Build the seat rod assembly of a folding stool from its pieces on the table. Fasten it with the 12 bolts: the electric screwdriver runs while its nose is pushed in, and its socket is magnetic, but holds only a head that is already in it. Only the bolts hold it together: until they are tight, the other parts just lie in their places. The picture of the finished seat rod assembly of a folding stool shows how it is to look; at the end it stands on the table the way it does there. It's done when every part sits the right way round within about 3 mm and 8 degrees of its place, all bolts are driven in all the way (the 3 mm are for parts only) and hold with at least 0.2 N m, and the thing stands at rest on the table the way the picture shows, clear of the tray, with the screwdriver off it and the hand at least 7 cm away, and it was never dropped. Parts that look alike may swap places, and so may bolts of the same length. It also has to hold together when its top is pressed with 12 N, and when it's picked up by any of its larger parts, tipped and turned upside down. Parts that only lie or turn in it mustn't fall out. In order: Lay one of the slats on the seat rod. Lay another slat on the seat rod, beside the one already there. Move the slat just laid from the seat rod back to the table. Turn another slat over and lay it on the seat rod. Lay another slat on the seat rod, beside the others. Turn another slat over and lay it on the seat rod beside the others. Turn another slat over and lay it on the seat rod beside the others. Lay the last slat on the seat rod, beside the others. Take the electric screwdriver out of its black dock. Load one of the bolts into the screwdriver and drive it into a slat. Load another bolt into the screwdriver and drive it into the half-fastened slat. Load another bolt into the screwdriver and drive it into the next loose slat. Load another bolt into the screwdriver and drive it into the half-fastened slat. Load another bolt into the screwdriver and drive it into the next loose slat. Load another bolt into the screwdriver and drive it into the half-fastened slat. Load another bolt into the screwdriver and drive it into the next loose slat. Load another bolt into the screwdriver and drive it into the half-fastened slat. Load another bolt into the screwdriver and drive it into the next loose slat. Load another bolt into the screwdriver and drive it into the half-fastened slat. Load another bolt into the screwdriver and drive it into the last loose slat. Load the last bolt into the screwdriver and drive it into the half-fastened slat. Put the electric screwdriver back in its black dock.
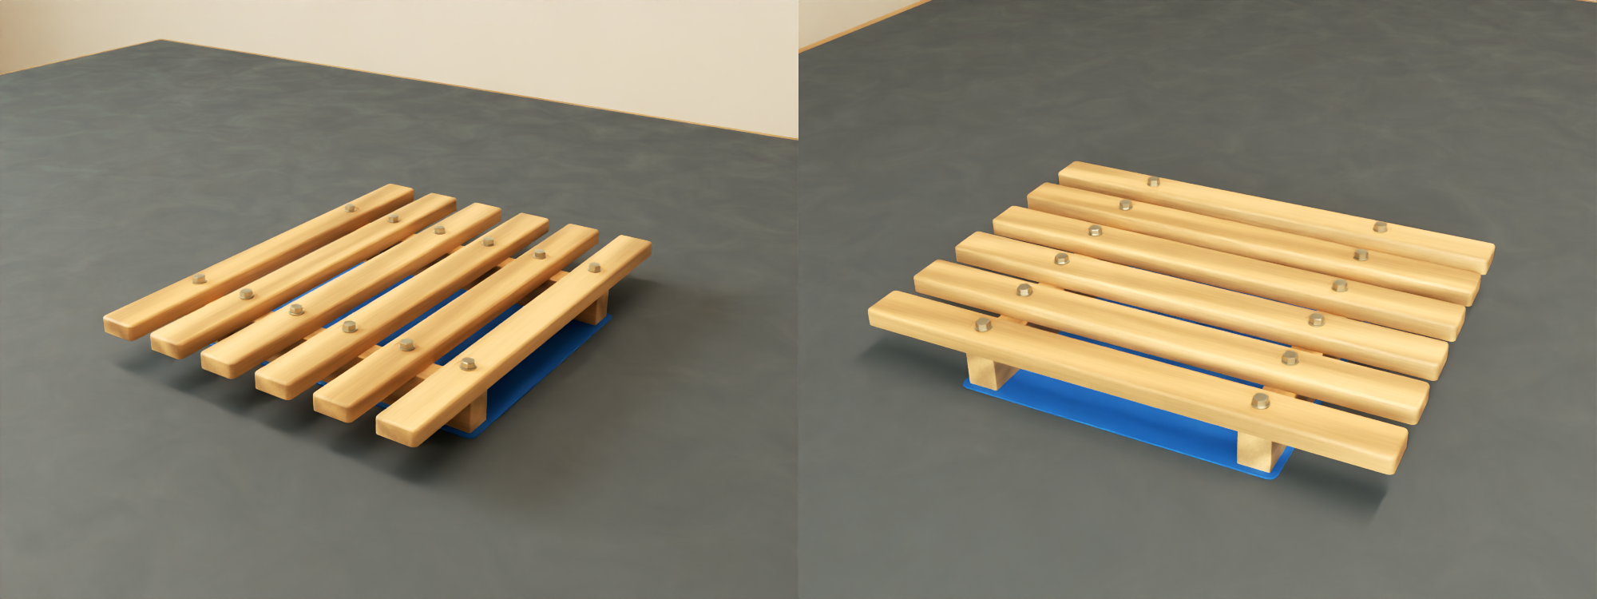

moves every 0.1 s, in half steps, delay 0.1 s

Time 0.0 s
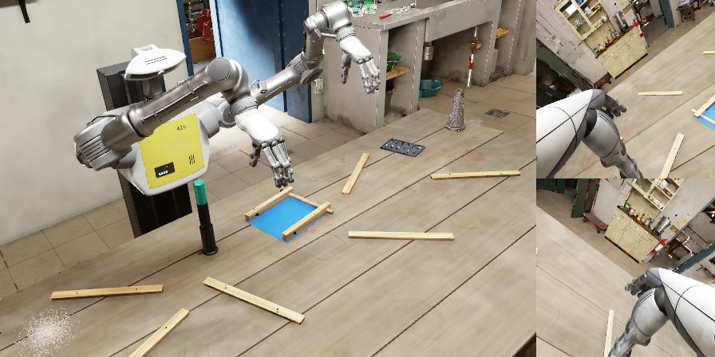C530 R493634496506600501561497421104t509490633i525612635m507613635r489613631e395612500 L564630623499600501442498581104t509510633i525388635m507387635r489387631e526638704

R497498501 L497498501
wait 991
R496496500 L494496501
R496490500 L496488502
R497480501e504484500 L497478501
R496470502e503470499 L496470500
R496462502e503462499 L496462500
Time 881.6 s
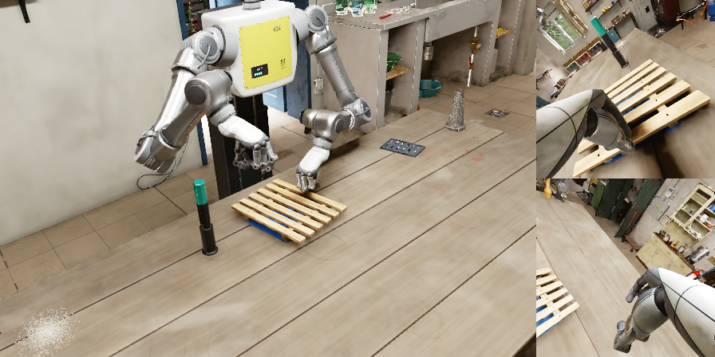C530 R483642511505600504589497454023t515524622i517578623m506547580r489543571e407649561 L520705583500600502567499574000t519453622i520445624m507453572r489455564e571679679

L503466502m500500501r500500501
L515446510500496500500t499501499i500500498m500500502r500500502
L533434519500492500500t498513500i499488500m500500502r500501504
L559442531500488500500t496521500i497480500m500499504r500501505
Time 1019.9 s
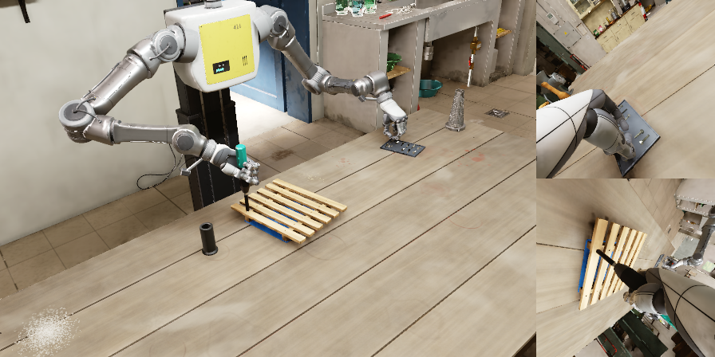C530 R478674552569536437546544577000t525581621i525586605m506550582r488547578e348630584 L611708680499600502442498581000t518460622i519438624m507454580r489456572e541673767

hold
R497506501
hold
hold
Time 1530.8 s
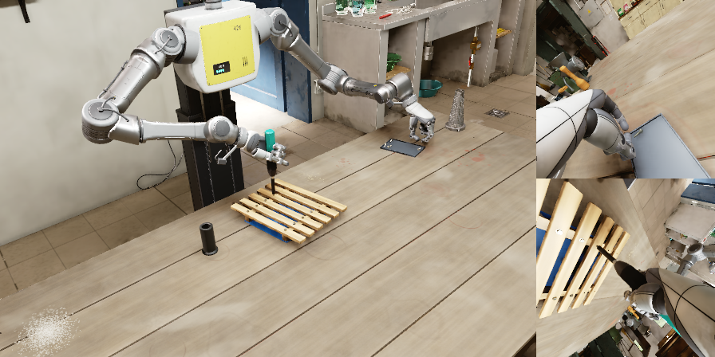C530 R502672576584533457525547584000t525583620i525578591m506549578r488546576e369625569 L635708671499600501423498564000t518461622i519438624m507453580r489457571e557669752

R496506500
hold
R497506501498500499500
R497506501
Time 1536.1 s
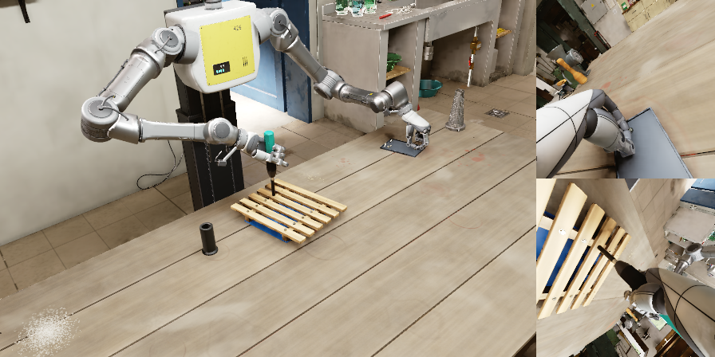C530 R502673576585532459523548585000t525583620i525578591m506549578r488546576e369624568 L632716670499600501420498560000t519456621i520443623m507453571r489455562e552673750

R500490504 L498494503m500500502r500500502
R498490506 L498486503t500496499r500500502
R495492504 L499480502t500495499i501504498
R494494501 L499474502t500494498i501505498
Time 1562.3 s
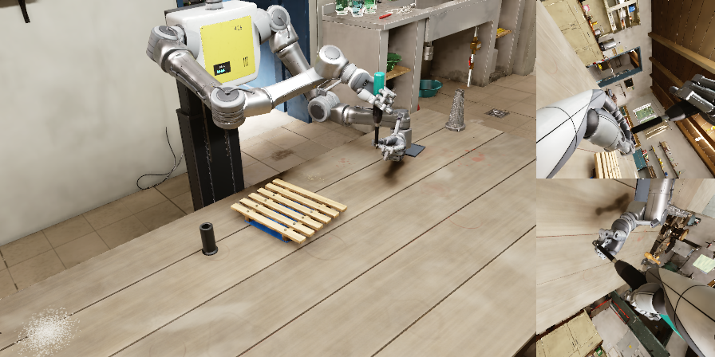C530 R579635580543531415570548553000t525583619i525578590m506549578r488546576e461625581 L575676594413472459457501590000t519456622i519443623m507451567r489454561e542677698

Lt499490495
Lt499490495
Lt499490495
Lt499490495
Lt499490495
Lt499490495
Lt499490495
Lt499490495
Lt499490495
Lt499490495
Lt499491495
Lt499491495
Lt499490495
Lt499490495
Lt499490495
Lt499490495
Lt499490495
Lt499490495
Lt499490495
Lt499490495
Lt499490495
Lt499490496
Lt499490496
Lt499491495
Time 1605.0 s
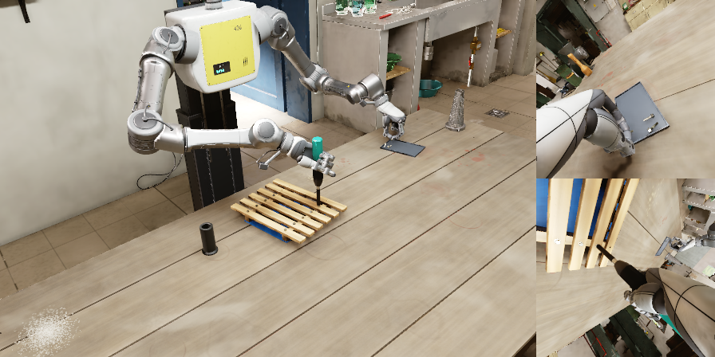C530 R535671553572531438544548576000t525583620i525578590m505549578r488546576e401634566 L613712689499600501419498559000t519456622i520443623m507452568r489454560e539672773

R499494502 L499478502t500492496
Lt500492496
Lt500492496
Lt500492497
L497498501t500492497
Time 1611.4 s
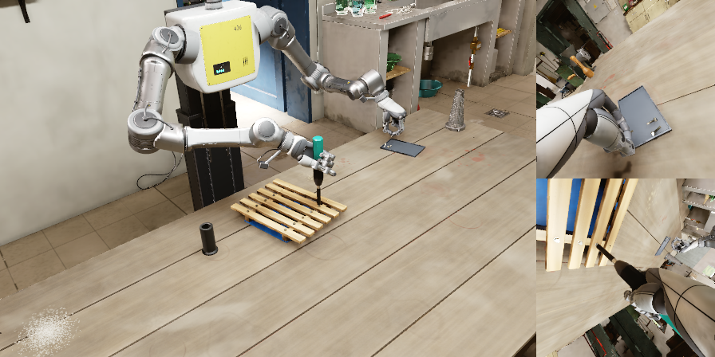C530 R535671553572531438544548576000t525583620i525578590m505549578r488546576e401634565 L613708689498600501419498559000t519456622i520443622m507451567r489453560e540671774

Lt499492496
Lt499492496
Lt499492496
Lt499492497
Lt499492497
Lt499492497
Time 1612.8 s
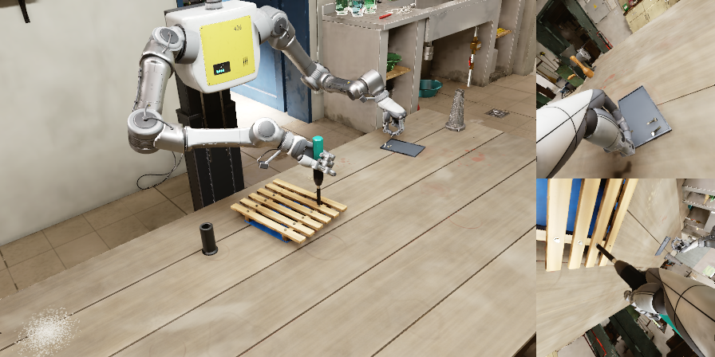C530 R535671553572531438544548576000t525583620i525578590m505549578r488546576e401634565 L613708689498600501419498559000t519456622i520443622m507451567r489453560e540671774

Lt499492497
Lt499492497
Lt499492496
Lt499492496
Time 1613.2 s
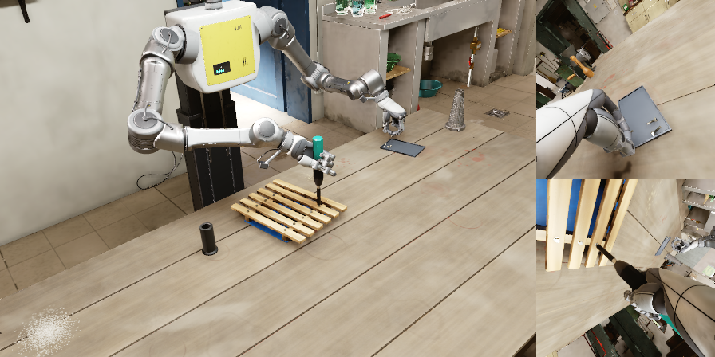C530 R535671553572531438544548576000t525583620i525578590m505549578r488546576e401634565 L613708689498600501419498559000t519456622i520443622m507451567r489453560e540671774

Lt499492496
Lt499492497
Lt499492497
Lt499492496
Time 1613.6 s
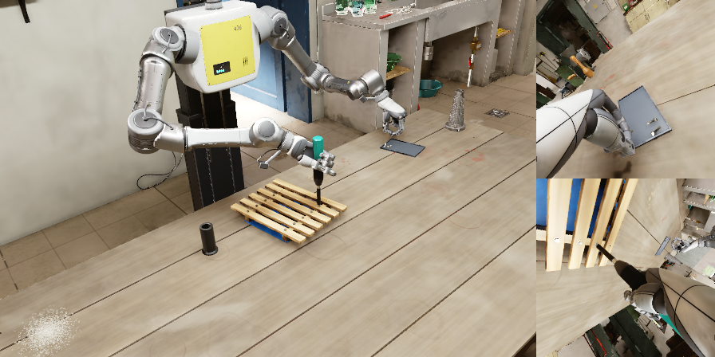C530 R535671553572531438544548576000t525583620i525578590m505549578r488546576e401634565 L613708689498600501419498559000t519456622i520443622m507451567r489453560e540671774

R496494502 L497486501t499492496
R496488502 L497470501t499492496
R497482501 L491452487500506493500t499492497
R500476500 L481438466501516484500t499492497
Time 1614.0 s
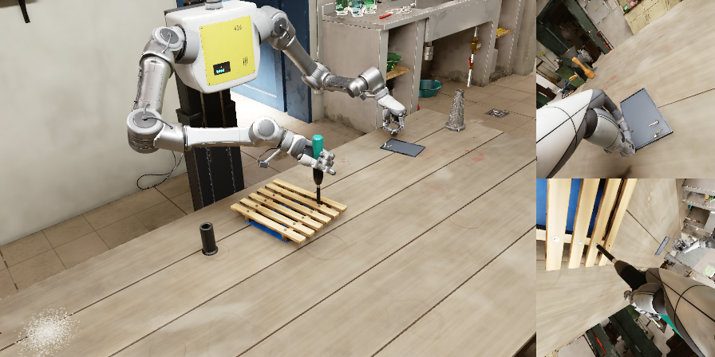C530 R535669553572531438544548576000t525583620i525578590m505549578r488546576e401633565 L613704689499600501419499559000t519456622i520443622m507451567r489453560e541670774

R502470501e506488494 L474434452501522479500t499492496
R506466506 L472436447501526477500t499492496
R512466510502498501500 L474440445500526474500t499492496
R520462513502496501500 L472444444500526474500t499492497
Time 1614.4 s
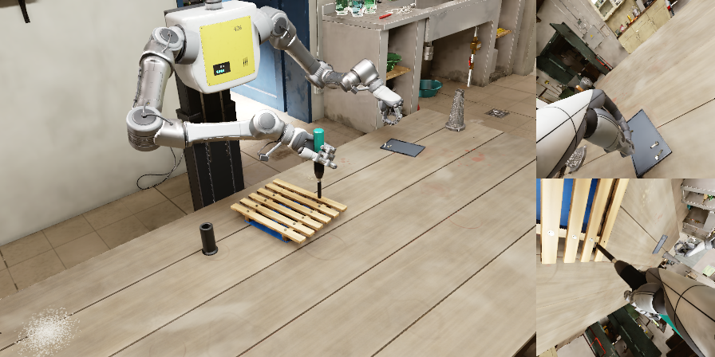C530 R536664554572531439544548576000t525583620i525578590m505549578r488546576e402631564 L608690678516599501431511572000t519456622i520443622m507451567r489453560e545668773

R525464516502494501500 L471450446501528477500t499492497
R527466517500494500500 L472454447501528477500t499492496
R529466518500496500500 L474462445500528474500t499492496
R530464517502496501500 L473468442500528474500t499492496
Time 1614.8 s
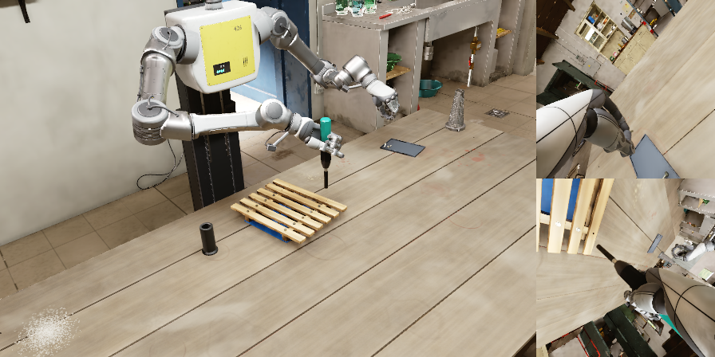C530 R543657557575531441541548578000t525583620i525578590m505549578r488546576e407626562 L604679665534594497450521584000t519456622i520443622m507451567r489453560e550667768

R531466515502494501500 L474474445499526476500t499492497
R531466515502494501500 L475480446499526476500t499492497
R530466517502494501500 L474488448499528476500t499492496
R530464519502494501500 L474492448499528476500t499492496
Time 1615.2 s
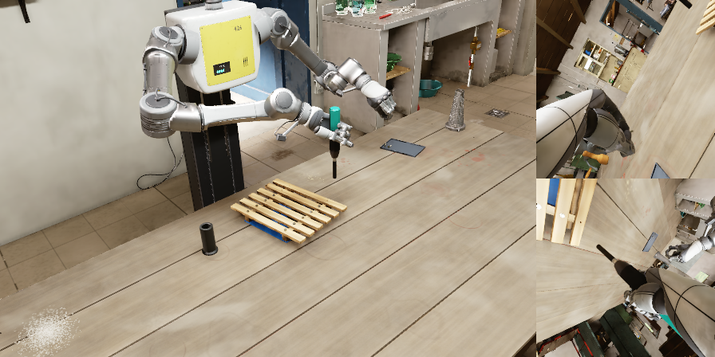C530 R550650560577531444538548579000t525583620i525578590m505549578r488546576e414620561 L599674652550586489473528592000t519456622i520443622m507451567r489453560e553667763

R530464519502494501500 L474496448499528476500t499492496
R529464518502496501500 L475500450502528475500t499492496
R529466518502496501500 L475500450502528475500t499492497
R529466518500494500500 L474498448499528476500t499492497
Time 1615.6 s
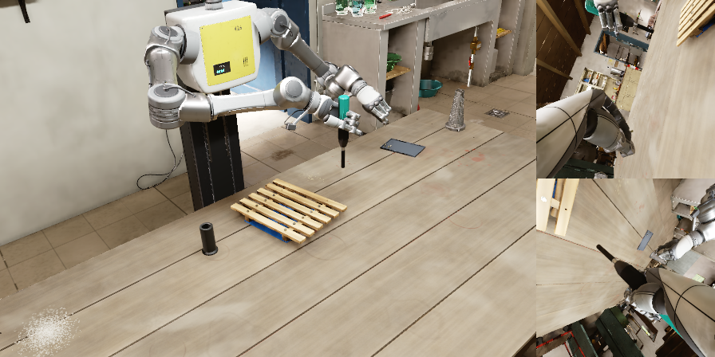C530 R557643564579531447535548581000t525583620i525578590m505549578r488546576e421614561 L594673639562575478498529596000t519456622i520443622m507451567r489453560e555668759

R528468516500494500500 L474500448499528476500t499492497
R526468515502494501500 L477500447499528476500t499492496
R528466516502494501500 L477500447499528476500t499492496
R529464518502494501500 L476500449499528476500t499492496
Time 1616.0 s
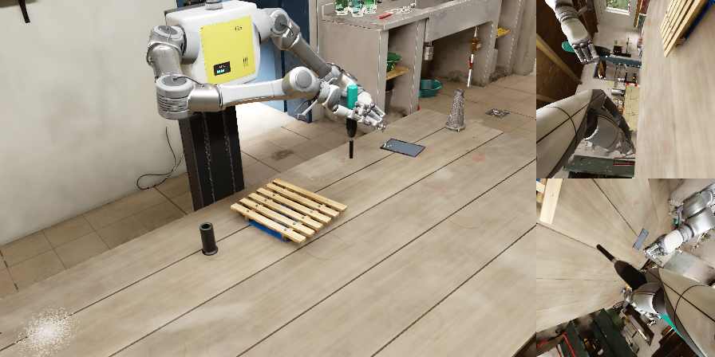C530 R564637567581531451531548582000t525583620i525578590m505549578r488546576e428607561 L589672626570563465523527593000t519456622i520443622m507451567r489453560e557668754

R531466522502496501500 L475500450502528475500t499492496
R531470522502496501500 L475498453502528475500t499492496
R531476525 L476498452499528476500t499492497
R532480528500496500500 L478500450499528476500t499492497
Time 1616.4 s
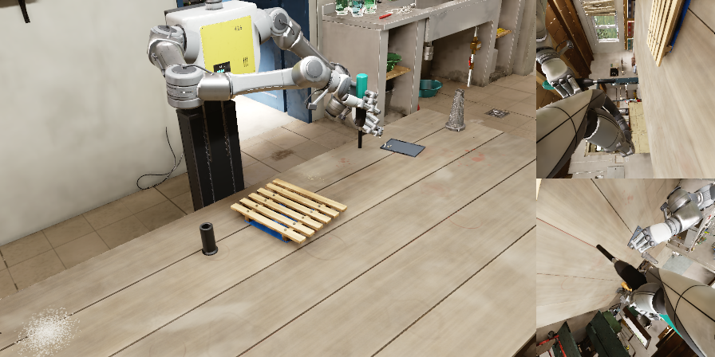C530 R572630571583531454529547583000t525583620i525578590m505549578r488546576e435601562 L584671615572549451546519587000t519456622i520443622m507451567r489453560e561666748

R531486529 L479498448501528477500t499492496
R530490531 L479494448502528475500t499492496
R527496532 L480494449501526477500t499492496
R524498532 L481496452500524478500t499492496
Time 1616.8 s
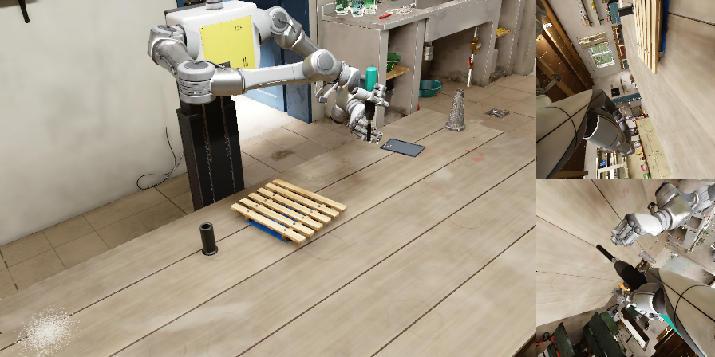C530 R580628578584531455528548584000t525583620i525578590m505549578r488546576e443600565 L579670602569536437565508575000t519456622i520443622m507451567r489453560e567663741

R522500528 L485496460502520482500t499492496
R520500527 L490496472501516487500t499492496
R516500522 L495496485500510493500t499492496
R510502518 Lt499492496
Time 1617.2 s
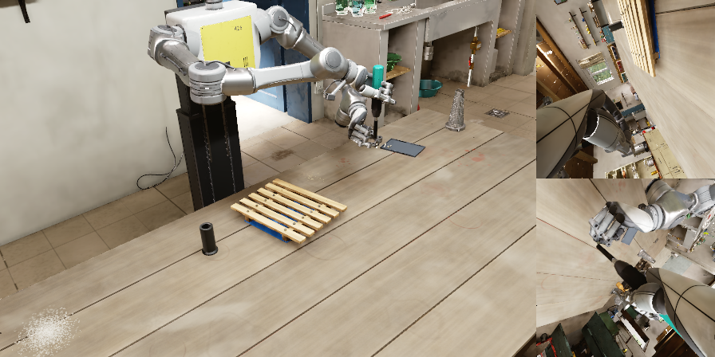C530 R586629583583531455528548583000t525583620i525578590m505549578r488546576e450601569 L576669594564528428575499566000t519456622i520443622m507451567r489453560e571658734

R504504512 Lt499492496
R498506503 Lt499492496
R494504501 L496498500t499492496
R494500501 Lt499492496
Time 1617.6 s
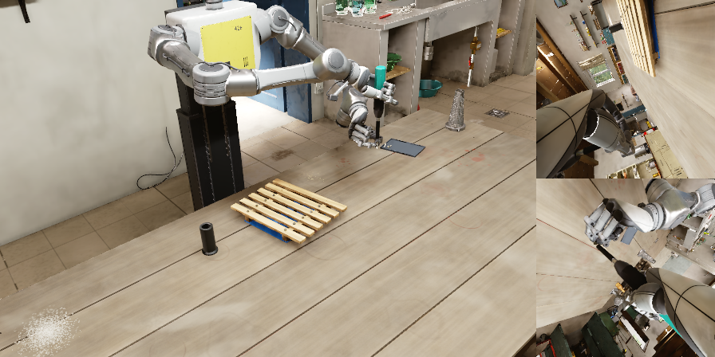C530 R587631585584531455528548583000t525583620i525578590m505549578r488546576e452603570 L576669594563528427576499565000t519456622i520443622m507451567r489453560e572658733

Lt498492496i501507497
Lt498492496
Lt498492496
Lt498492496
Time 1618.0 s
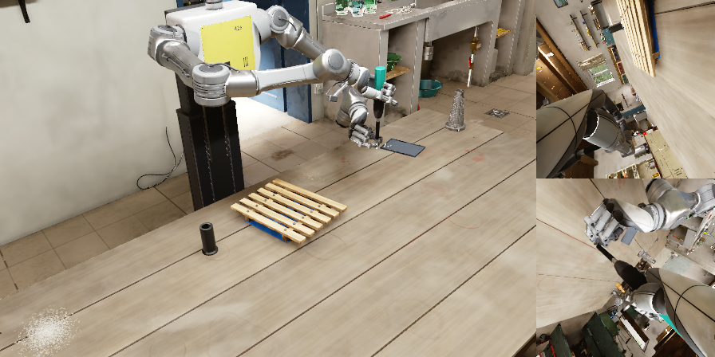C530 R587631585584531455528548583000t525583620i525578590m505549578r488546576e452604570 L576669593563528427576499565000t519457622i520444622m507451567r489453560e572658733

Lt498492496
Lt498492496
Lt498491496
Lt498491496
Lt498491496
Lt498492496
Lt498492496
Lt498491496
Lt498491496
Lt498491496
Lt498492496
Lt498492496
Lt498491496
Lt498491496
Lt498491496
Lt498491496
Lt498491496
Lt498491496
Lt498491496
Lt498492496
Lt498492496
Lt498491496
Lt498491496
Lt498491496
Lt498491496
Lt498491496
Lt498491496
Lt498491496
Lt498491496
Lt498491496
Lt498491496
Lt498491496
Lt498491496
Lt498491496
Lt498491496
Lt498491496
Lt498491496
Lt498492496
Lt498492496
Lt498491496
Lt498491496
Lt498491496
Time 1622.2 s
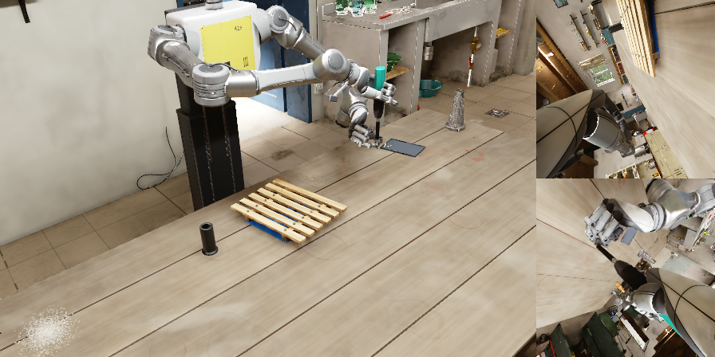C530 R587631585584531455528548583000t525583620i525578590m505549578r488546576e452604570 L576669593563528427576499565000t519457622i520444623m507451567r489453560e572658733

Lt498491496
Lt498491496
Lt498491496
Lt498491496
Lt498491496
Lt498491496
Lt498491496
Lt498491496
Lt498491496
Lt498491496
Lt498491496
Lt498491496
Lt498491496
Lt498491496
Lt498491496
Lt498491496
Lt498491496
Lt498491496
Lt498491496
Lt498491496
Lt498491496
Lt498491496
Lt498491496
Lt498491496
Lt498491496
Lt498491496
Lt498491496
Lt498491496
Lt498491496
Lt498491496
Lt498491496
Lt498491496
Lt498491496
Lt498491496
Lt498491496
R499500502502496501500 Lt498491496
R499502502502492501500 Lt498491496
R499504502502490501500 Lt498491496
R496506502503488499500 L497496501t498491496
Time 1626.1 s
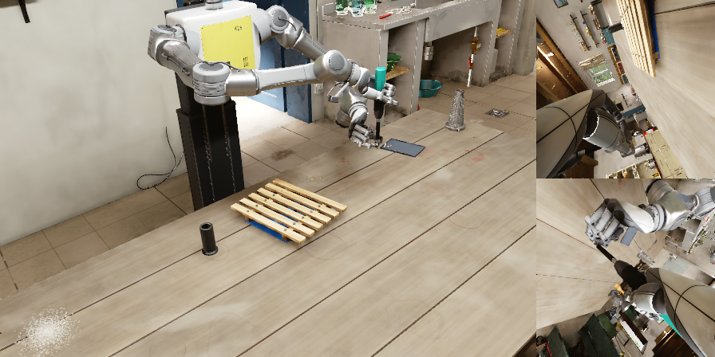C530 R588632585585531457525547584000t525583620i525578590m505549578r488546576e452602570 L576669593563528427576499565000t519457622i520444623m507451567r489453560e572658733

R496504502503488499500 Lt498491496
R496504502502490501500 Lt498491496
R496504502502492501500 Lt498491496
R496502502 Lt498491496
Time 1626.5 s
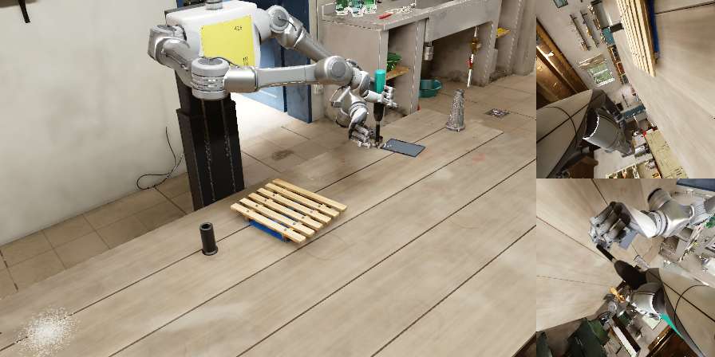C530 R588634586588531465519546587000t525583620i525578590m505549578r488546576e452599570 L576669593563528427576499565000t519457622i520444623m507451567r489453560e572658733

R496502502 Lt498491496
R500500504 Lt498491496
R500500507 Lt498491496
Lt498491496
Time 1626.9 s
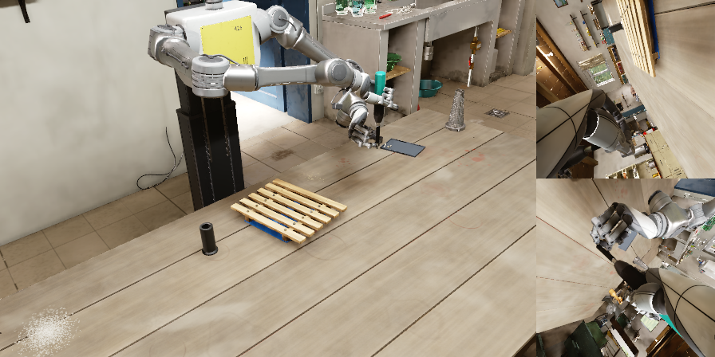C530 R588634586589531466517546587000t525583620i525578590m505549578r488546576e453597570 L576669593563528427576499565000t519457622i520444623m507451567r489453560e572658733

R496500507 Lt498491496
R495498508 Lt498491496
R491498506 Lt498491496
R491496503 Lt498491496
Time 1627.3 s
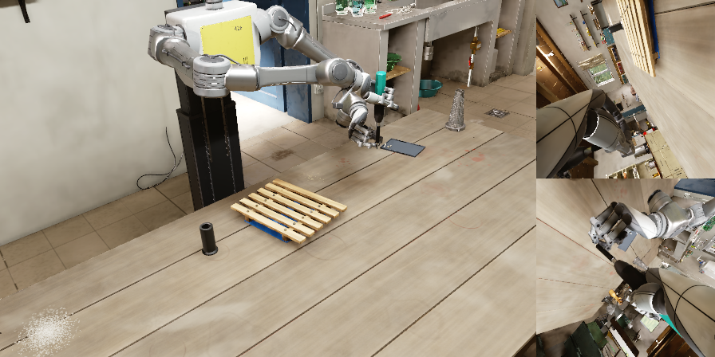C530 R589635587589531466517546587000t525583620i525578590m505549578r488546576e453598570 L576669594563528427576499565000t519457622i520444623m507451567r489453560e572658733

R490496501 Lt498491496
R491498499 Lt498491496
R494498498 Lt498491496
R497496498 Lt498491496
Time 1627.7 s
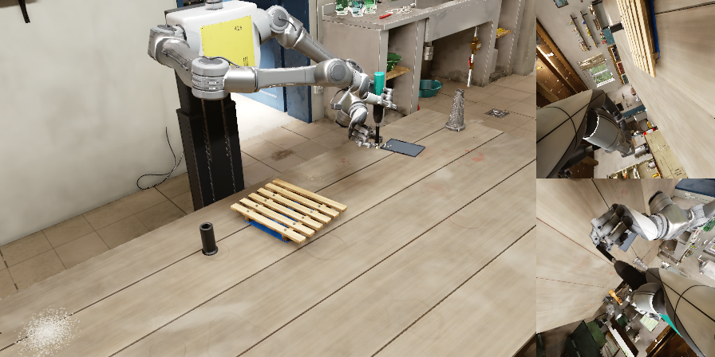C530 R588635586589531466517546587000t525583620i525578590m505549577r488546576e452599569 L576669594563528427576499565000t519457622i520444623m507451567r489453560e572658733

R498496499 Lt498492496
R499496502 Lt498492496
R500496504 Lt498491496
R498496506 Lt498491496
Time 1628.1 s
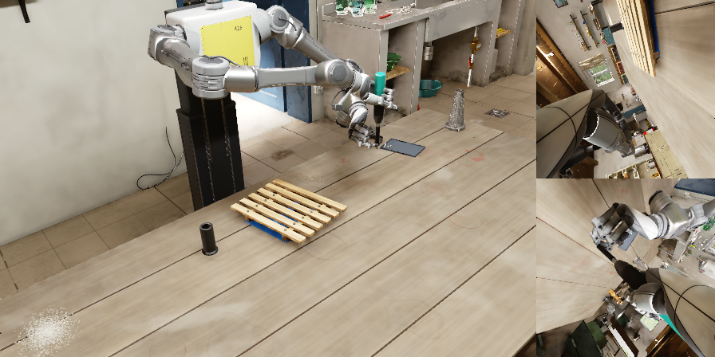C530 R588635586589531466517546587000t525583620i525578590m505549578r488546576e452598570 L576669593563528427576499565000t519457622i520444623m507451567r489453560e572658733

R496496507 Lt498491496
R493496507 Lt498491496
R492496505500498500500 Lt498491496
R493496503500494500500 Lt498491496
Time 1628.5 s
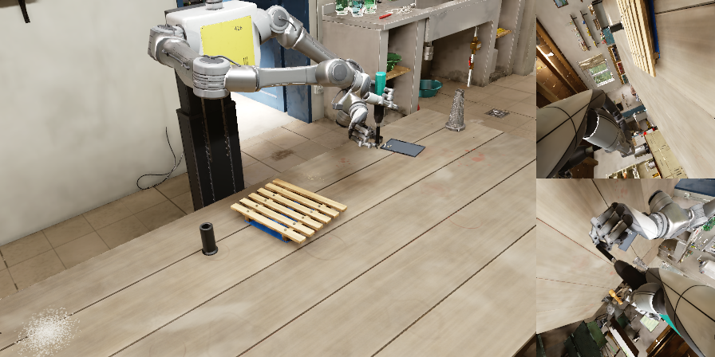C530 R589635587589531466517546587000t525583620i525578590m505549578r488546576e453599570 L576669594563528427576499565000t519457622i520444623m507451567r489453560e572658733

R496498502502490501500 Lt498491496
R498498503502488501500e515462507 Lt498492496
R500498504501488503500 Lt498492496e503496495
R501496506501488503500e513496509 Lt498492496
